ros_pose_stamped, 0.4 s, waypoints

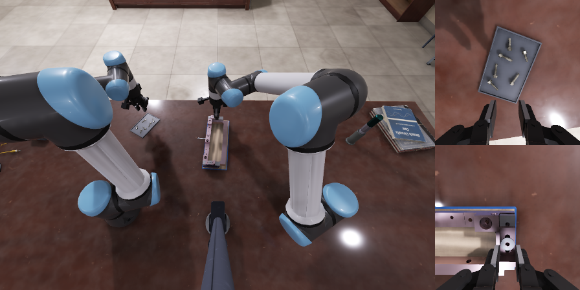R 542 7 68, -1 -1 -100, 100 -7 -1, 19. L 549 407 116, 1 0 -100, 20 98 0, 30. Camera -94 1 847, 50 0 -87, 1 -100 0
right_pose: {position: {x: 0.5418, y: 0.0075, z: 0.0684}, orientation: {x: -0.730, y: -0.684, z: 0.006, w: 0.001}}
right_gripper: {position: 0.0192}
left_pose: {position: {x: 0.5487, y: 0.4072, z: 0.1157}, orientation: {x: 0.098, y: 0.995, z: -0.002, w: 0.003}}
left_gripper: {position: 0.0304}

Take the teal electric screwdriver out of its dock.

right_pose: {position: {x: 0.5418, y: 0.0075, z: 0.0664}, orientation: {x: -0.730, y: -0.684, z: 0.006, w: 0.001}}
right_gripper: {position: 0.0303}
left_pose: {position: {x: 0.5483, y: 0.4064, z: 0.1155}, orientation: {x: 0.100, y: 0.995, z: -0.002, w: 0.002}}
